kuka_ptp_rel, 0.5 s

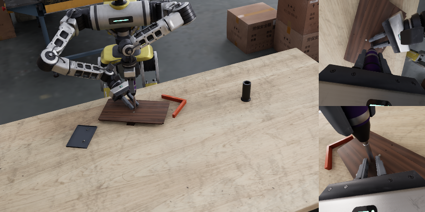R joints 77 27 -124 121 -14 -57 -76, 400 21 35, 67 56 -49, 64 -77 0, 22. L joints 110 16 -113 99 108 -71 -17, 409 26 139, 0 1 -100, -100 5 0, 33. Torso joints 352. Base. Camera 1942 86 1139, -81 3 -59, 9 99 -7

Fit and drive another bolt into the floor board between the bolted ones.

L: PTP_REL {A1 -0.19, A2 0.10, A3 -0.12, A4 0.03, A5 -0.21, A6 0.14, A7 -0.03}
L: GRIP(15.3)
